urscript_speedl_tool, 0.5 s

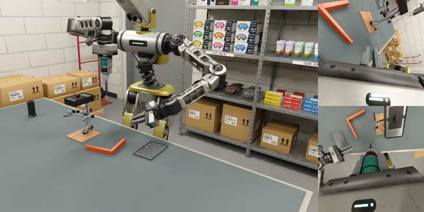R -240 262 1241, 0 100 -1, -88 0 47, 34. L -102 486 1191, -83 44 34, -3 -64 76, 10. Base. Camera 595, 1 33 94, 100 -2 0

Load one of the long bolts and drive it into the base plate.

speedl(in_tool([0.121, 0.142, -0.043, 0.00, 0.00, 0.00]), a=5) # right
rq_move(255) # right
speedl(in_tool([0.012, -0.085, -0.032, 0.66, -0.29, -1.21]), a=5) # left
rq_move(231) # left
set_base([0.000, 0.000, 0.000])
